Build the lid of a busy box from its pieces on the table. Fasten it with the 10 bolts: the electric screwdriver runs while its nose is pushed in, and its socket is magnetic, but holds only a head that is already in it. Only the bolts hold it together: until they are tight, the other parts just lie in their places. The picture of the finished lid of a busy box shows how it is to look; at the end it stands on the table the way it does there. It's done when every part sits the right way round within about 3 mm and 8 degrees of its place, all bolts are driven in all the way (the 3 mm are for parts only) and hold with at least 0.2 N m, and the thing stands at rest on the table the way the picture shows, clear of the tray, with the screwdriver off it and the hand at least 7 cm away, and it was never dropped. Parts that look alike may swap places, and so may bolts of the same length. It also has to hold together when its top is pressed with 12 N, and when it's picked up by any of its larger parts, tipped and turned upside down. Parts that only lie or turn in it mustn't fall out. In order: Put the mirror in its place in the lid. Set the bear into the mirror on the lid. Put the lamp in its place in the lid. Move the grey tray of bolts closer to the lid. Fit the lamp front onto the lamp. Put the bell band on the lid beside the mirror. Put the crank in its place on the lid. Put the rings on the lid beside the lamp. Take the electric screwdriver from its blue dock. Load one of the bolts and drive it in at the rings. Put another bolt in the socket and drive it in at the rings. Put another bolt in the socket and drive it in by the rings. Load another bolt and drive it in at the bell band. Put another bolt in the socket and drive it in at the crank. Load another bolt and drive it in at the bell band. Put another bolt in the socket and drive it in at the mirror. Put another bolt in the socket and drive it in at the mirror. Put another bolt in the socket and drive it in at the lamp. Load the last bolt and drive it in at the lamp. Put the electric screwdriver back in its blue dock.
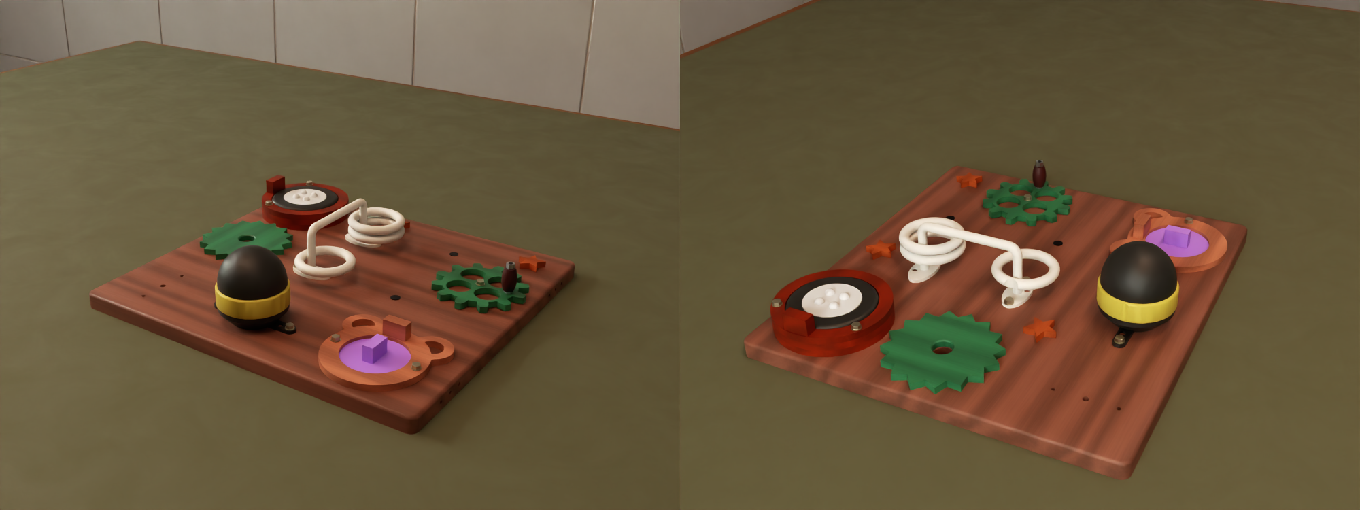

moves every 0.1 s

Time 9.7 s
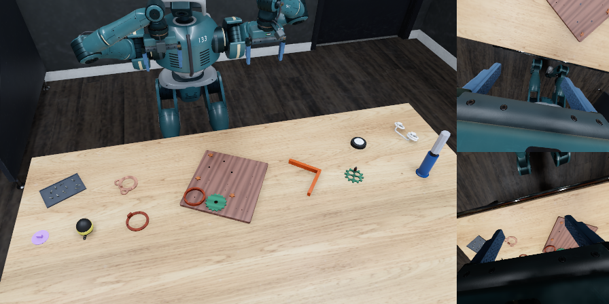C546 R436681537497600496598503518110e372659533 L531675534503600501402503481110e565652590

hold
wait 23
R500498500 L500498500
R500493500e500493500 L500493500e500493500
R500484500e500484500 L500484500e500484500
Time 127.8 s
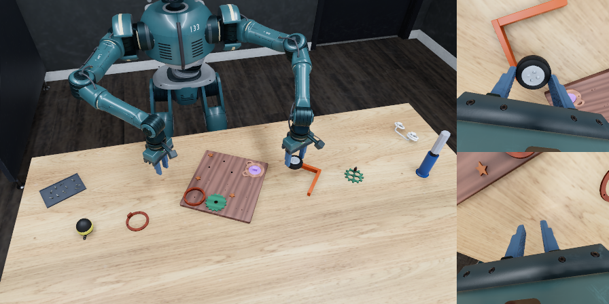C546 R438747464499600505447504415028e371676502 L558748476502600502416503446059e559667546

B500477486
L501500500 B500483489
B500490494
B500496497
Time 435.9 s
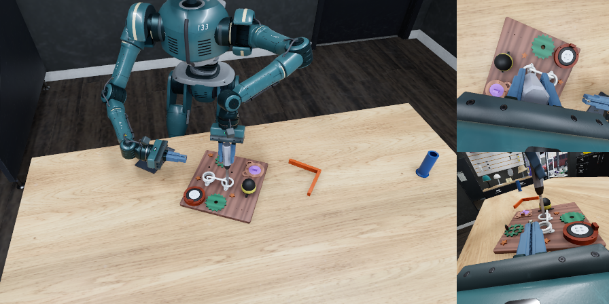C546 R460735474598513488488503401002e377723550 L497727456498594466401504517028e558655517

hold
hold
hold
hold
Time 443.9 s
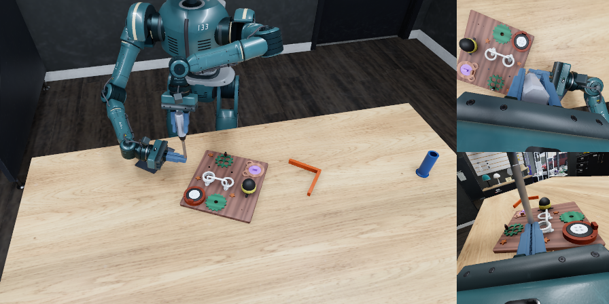C546 R460735474598513488488503401001e377722550 L458704469498594466401504516028e531642510

hold
hold
hold
hold
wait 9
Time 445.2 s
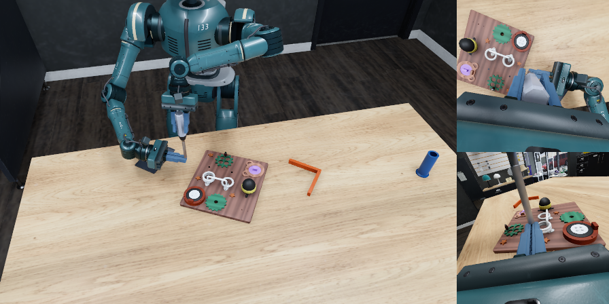C546 R460735474598513488488503401001e377722550 L458704469498594465401504516028e531642510

hold
hold
hold
hold
L500500500
hold
hold
hold
R500499500
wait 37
R500500500500500500514
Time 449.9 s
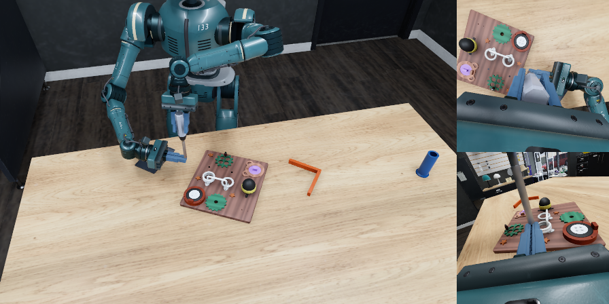C546 R460735474598513488488503401001e377722550 L458704469498594466401504516028e531642510

R500500500500500500507
hold
hold
R499499500
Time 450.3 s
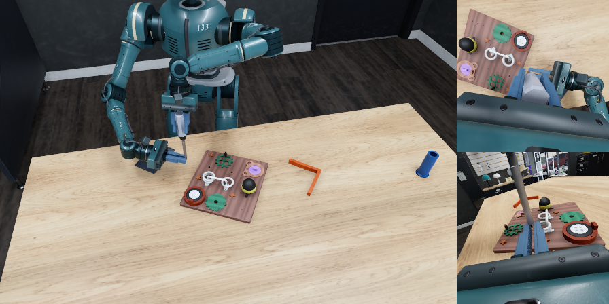C546 R460735474598513488488503401006e377722550 L458704469498594466401504516028e531642510

R496499500 L499498500
R491499500 L500495500e499495502
R484499502500500501500 L501492500
R479501504499500504500 L504491498
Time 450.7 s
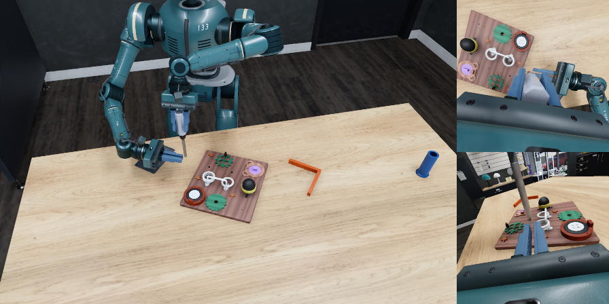C546 R455735474598515488488503401006e375722551 L458702469498594466401504517028e531640511

R476503504499500509500 L511494495
R477505505498499516500 L521501492
R479509507497498523500 L531511488
R480512508497497528500 L536518486
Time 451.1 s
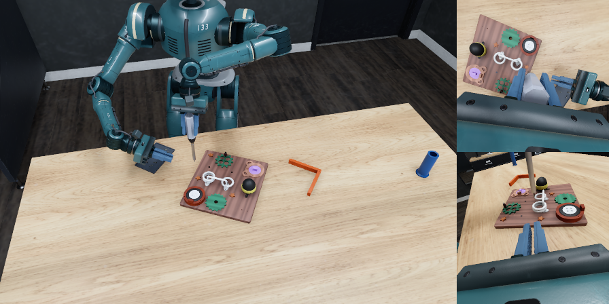C546 R446739477591540489490496401006e364716552 L469704465498594466401504516028e538642512

R480513508497496530500 L534522488
R479512508498495531500 L528523491
R478512508498494530500 L517523494
R478511508498493531500 L508522496
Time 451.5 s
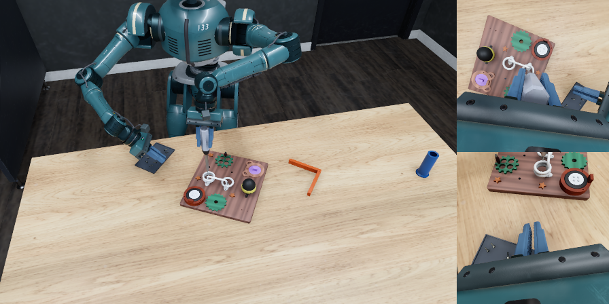C546 R438746481564576493501490401006e357702548 L479715461498594466401503517028e547648513

R478511508500493531500 L503519498e499505498
R477510508500493531500 L501515500
R476509508501492530500 L500509501
R478508507502492528500 L500505501
